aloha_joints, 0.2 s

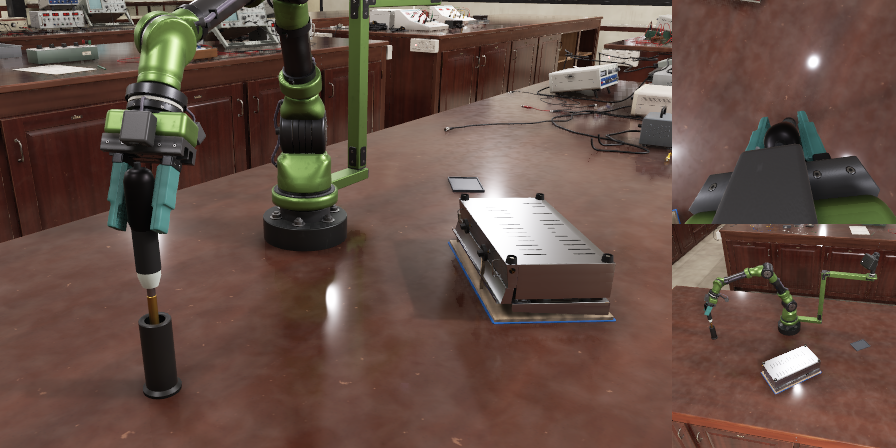R joints 54 23 -23 88 9 48 -38, 202 -517 230, 25 -46 -85, -86 -50 2, 39. Camera 789 -906 479, -58 74 -35, 79 62 0
[0.935, 0.403, -0.394, 1.530, 0.156, 0.842, -0.658, 0.41]

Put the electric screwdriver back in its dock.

[0.951, 0.430, -0.371, 1.585, 0.215, 0.751, -0.669, 0.31]
